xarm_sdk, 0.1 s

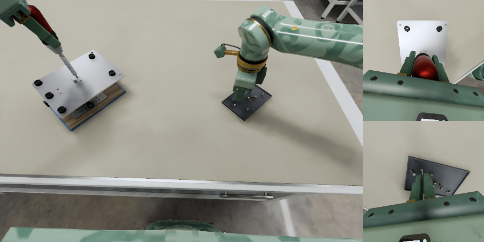R 543 -172 34, -3 -8 -100, 94 -34 0, 6. L 570 327 207, 16 -22 -96, -81 -58 0, 36. Base. Camera 199 2 454, 51 1 -86, 3 -100 0
right.set_servo_cartesian([543.4, -172.1, 33.8, 179.8, 4.9, 70.3])
right.set_gripper_position(43)
left.set_servo_cartesian([569.5, 327.0, 206.8, -179.8, -15.9, -54.3])
left.set_gripper_position(277)
base.move(0.0, 0.0, 0.0)

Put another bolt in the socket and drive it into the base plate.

right.set_servo_cartesian([542.8, -173.0, 26.4, 179.8, 4.9, 74.0])
right.set_gripper_position(121)
left.set_servo_cartesian([569.3, 327.1, 205.0, -179.9, -15.9, -54.3])
left.set_gripper_position(0)
base.move(0.0, -0.2, 0.0)
